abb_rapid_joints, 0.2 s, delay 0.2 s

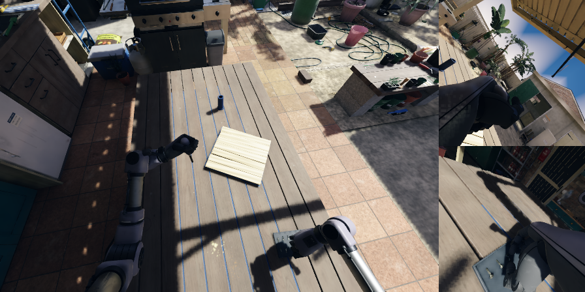R joints -27 40 115 71 -93 -105, 188 -343 774, 0 1 -100, -50 87 1, 5, tips 15 32 108, 22 61 110, 5 44 74, -11 40 66, -27 38 59. L joints 17 11 94 103 -71 20, 519 74 1069, -35 -93 13, -94 34 -7, 0, tips 36 -60 104, 21 -35 71, 5 -34 70, -10 -31 65, -26 -32 58. Torso joints 573. Base. Head 0 60. Camera 227 0 1590, 50 0 -87, 0 -100 0
T_ROB_R: MoveAbsJ [-27.0,39.7,115.2,70.8,-92.9,-105.4], vmax, fine, tool0;
T_ROB_R: g_MoveTo 5.4;
T_ROB_R: Set_thumb [15.3,31.8,108.5];
T_ROB_R: Set_index [22.1,60.9,109.6];
T_ROB_R: Set_middle [5.0,43.5,73.8];
T_ROB_R: Set_ring [-11.3,40.4,65.8];
T_ROB_R: Set_little [-27.1,37.8,59.4];
T_ROB_L: MoveAbsJ [16.9,11.0,93.5,103.3,-70.5,19.6], vmax, fine, tool0;
T_ROB_L: g_MoveTo 0.0;
T_ROB_L: Set_thumb [35.7,-60.4,104.4];
T_ROB_L: Set_index [20.8,-35.3,71.2];
T_ROB_L: Set_middle [5.0,-34.3,70.2];
T_ROB_L: Set_ring [-10.5,-30.5,64.8];
T_ROB_L: Set_little [-25.8,-31.6,58.2];
Set_torso [573.5];
Set_base [0.0,0.0,0.0];
Set_head [-0.1,60.0];

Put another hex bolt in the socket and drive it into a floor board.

T_ROB_R: MoveAbsJ [-27.6,38.5,115.3,69.9,-91.4,-103.6], vmax, fine, tool0;
T_ROB_R: g_MoveTo 5.0;
T_ROB_R: Set_thumb [15.0,31.7,108.6];
T_ROB_R: Set_index [21.9,60.9,109.9];
T_ROB_R: Set_middle [5.0,43.7,73.0];
T_ROB_R: Set_ring [-11.4,40.5,65.5];
T_ROB_R: Set_little [-27.3,37.5,58.8];
T_ROB_L: MoveAbsJ [16.9,11.1,93.6,103.1,-70.6,19.7], vmax, fine, tool0;
T_ROB_L: Set_thumb [34.7,-63.6,102.9];
T_ROB_L: Set_index [21.8,-44.0,55.6];
T_ROB_L: Set_middle [6.0,-42.4,57.3];
T_ROB_L: Set_ring [-11.5,-44.4,55.6];
T_ROB_L: Set_little [-27.8,-40.8,47.5];
Set_base [0.1,0.0,0.0];
